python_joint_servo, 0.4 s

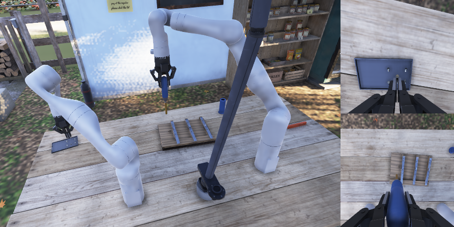R joints 40 37 -24 46 15 100 -57, 419 87 1126, 0 -1 -100, 0 -100 1, 32. L joints -45 58 -25 64 25 68 8, 550 669 823, -8 -2 -100, 19 -98 0, 2. Camera -545 268 1596, 81 -17 -56, -24 -97 -5
right.servo_j([0.696, 0.646, -0.416, 0.802, 0.254, 1.742, -0.992])
right.gripper.move(0.032)
left.servo_j([-0.784, 1.016, -0.441, 1.110, 0.433, 1.183, 0.143])
left.gripper.move(0.002)

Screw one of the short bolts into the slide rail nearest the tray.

right.servo_j([0.695, 0.645, -0.417, 0.799, 0.253, 1.745, -0.991])
right.gripper.move(0.022)
left.servo_j([-0.788, 1.010, -0.449, 1.125, 0.432, 1.181, 0.155])
left.gripper.move(0.001)
